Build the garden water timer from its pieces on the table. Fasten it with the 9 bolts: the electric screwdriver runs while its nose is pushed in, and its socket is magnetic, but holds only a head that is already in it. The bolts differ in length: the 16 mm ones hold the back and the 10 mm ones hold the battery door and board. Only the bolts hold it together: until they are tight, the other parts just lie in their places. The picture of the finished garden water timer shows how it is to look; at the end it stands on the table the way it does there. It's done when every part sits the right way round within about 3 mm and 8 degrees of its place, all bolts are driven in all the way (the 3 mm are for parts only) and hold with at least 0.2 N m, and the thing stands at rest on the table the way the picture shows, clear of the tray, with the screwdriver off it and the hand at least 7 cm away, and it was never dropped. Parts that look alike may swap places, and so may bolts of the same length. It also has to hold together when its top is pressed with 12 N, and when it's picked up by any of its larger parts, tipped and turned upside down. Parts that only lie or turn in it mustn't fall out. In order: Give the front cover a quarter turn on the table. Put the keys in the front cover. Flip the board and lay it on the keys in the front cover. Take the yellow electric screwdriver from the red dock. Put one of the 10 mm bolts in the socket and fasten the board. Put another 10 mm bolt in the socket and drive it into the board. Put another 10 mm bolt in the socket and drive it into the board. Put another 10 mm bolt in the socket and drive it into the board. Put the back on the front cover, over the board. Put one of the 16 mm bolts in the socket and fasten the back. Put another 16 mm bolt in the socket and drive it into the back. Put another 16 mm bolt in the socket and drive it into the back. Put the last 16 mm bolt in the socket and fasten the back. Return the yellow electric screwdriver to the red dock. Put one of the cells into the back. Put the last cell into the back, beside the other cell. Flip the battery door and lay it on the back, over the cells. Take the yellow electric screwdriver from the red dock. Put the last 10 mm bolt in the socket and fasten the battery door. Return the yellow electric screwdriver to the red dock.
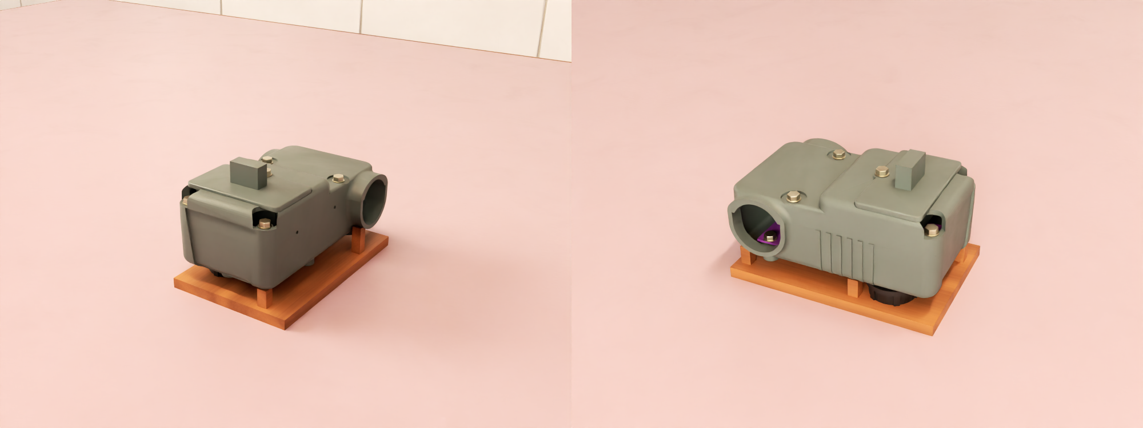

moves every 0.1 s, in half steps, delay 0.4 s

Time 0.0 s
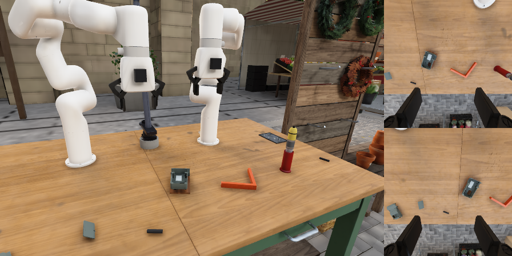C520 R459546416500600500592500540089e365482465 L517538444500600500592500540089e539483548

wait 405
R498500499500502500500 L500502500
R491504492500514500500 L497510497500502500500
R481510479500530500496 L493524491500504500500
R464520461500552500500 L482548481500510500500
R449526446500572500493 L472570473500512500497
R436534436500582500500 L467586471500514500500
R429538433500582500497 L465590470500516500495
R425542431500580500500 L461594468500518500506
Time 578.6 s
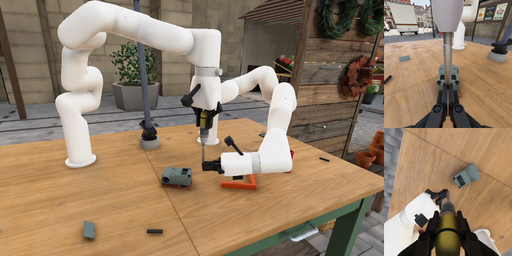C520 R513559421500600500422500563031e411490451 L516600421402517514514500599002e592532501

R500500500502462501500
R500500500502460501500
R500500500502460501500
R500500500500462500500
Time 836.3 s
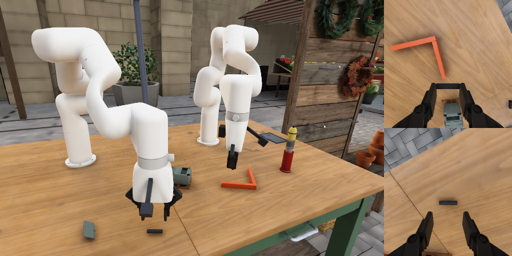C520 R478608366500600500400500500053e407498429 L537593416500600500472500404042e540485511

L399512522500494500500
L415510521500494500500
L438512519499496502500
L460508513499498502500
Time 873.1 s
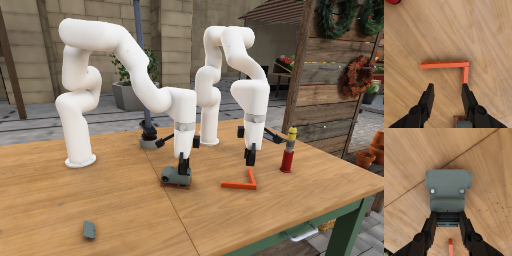C520 R496605425500600500515500599042e410490455 L559598432500600500486500401050e534482519

hold
hold
R500496500
R500482500
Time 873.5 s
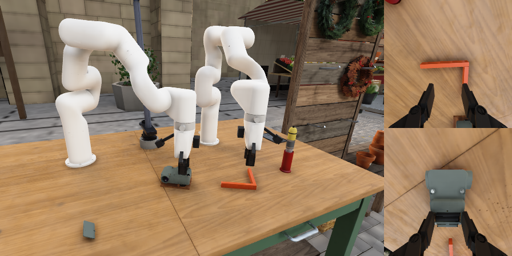C520 R496605425500600499515501599050e410489455 L559598432500600500486500401050e534482519

R499466497500500500505
R489458480500496500500
R471464460502490501500
R452476434502486501500
R439488424500482500503
R428494419500480500500
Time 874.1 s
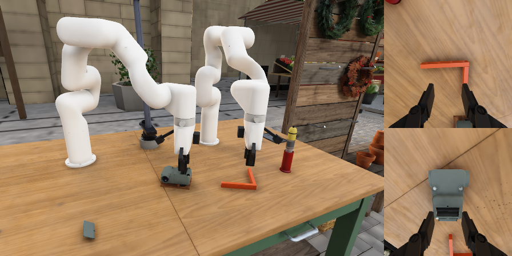C520 R496600425500600499515501599050e408488455 L559598432500600500486500401050e534482519

R427494421500480500500
R425496420500480500503
R425500420502480501506
R422508422502480501500
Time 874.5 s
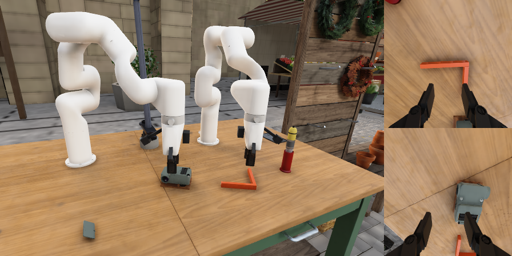C520 R485595410500600499503501600058e402486454 L559598432500600500486500401050e534482519

R418516422500480500500
R416526427499480502503
R418528433500482500506
R424530439500480500500
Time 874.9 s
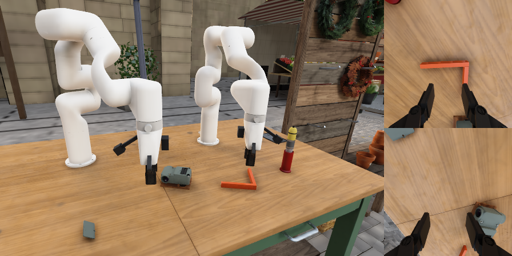C520 R469595393501600500488500599064e396485453 L559598432500600500486500401050e534482519

R418528437500482500500
R427526447500482500500
R430524451498484499503
R449518466498488499500
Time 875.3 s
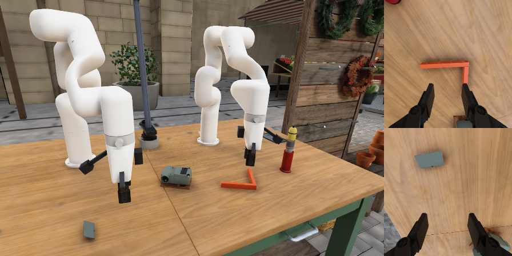C520 R452600378500600500473500596070e395485449 L559598432500600500486500401050e534482519

R468512478499492502500
R486506487
hold
hold
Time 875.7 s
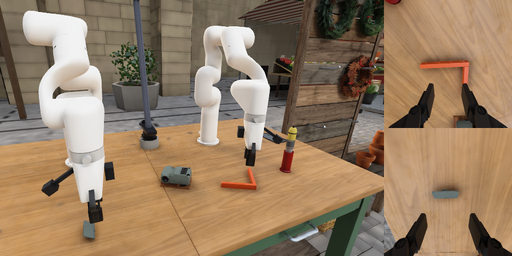C520 R436606366501600500461500592073e394486444 L559598432500600500486500401050e534482519

hold
hold
hold
hold
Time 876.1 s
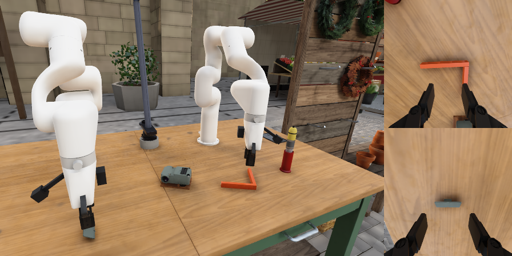C520 R433607364500600500459500591073e394487442 L559598432500600500486500401050e534482519

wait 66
R500512500
R499528502
R499542502501502498500
R499542497
R498536499
R500526500
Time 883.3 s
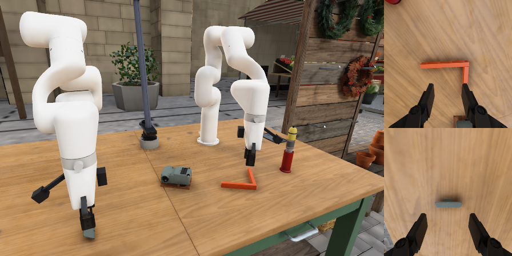C520 R434608364500600500459500591073e395487442 L559598432500600500486500401050e534482519

hold
R499506502
hold
hold
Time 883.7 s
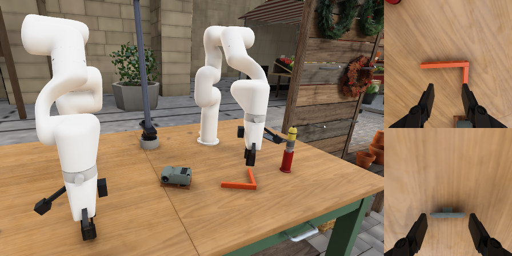C520 R433617364501600500460500591073e398490437 L559598432500600500486500401050e534482519

hold
R500498500500500500477
hold
hold
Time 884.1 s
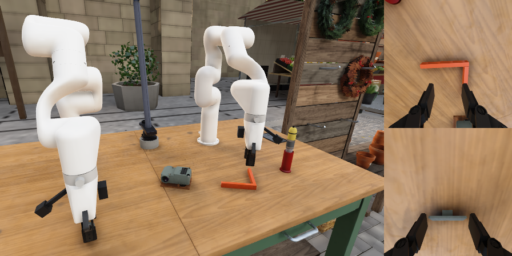C520 R433618364501600500460500591073e398490437 L559598432500600500486500401050e534482519

hold
hold
hold
hold
hold
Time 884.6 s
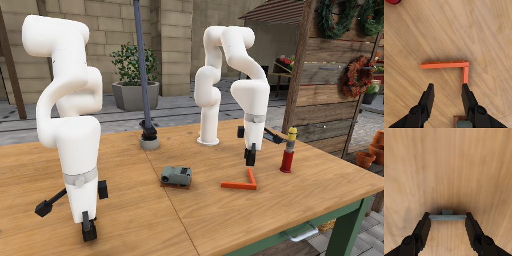C520 R433618364501600500460500591059e398490437 L559598432500600500486500401050e534482519

hold
hold
hold
hold
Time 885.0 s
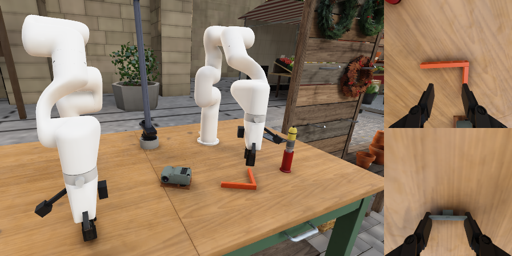C520 R433618364501600500460500591058e398490437 L559598432500600500486500401050e534482519

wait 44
R501498498 L498498499499500502503
R501484498 L491486496497506507500
R504464502500496500500 L479472493494512515495
R514446513501480494500 L461450490486518527500
R526438526502460490500 L444436489479526539489
R534436538503438484500 L432424482470534544500
R543438547503424477500 L424424479466536549495
R548440546500418474500 L421422477461536551500
